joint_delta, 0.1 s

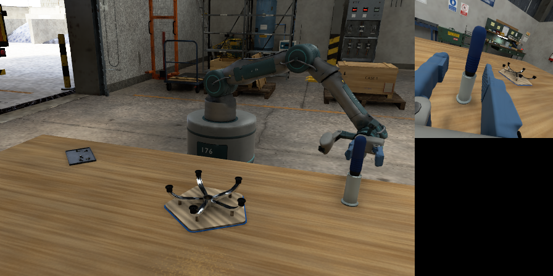R joints -69 64 72 -90 90 -44, 502 543 893, 94 -35 0, -35 -94 0, 66. Torso joints 73. Base. Camera 1503 407 1265, -90 -28 -34, -31 95 1

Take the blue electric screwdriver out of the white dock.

R501500499500499498486 B500500500
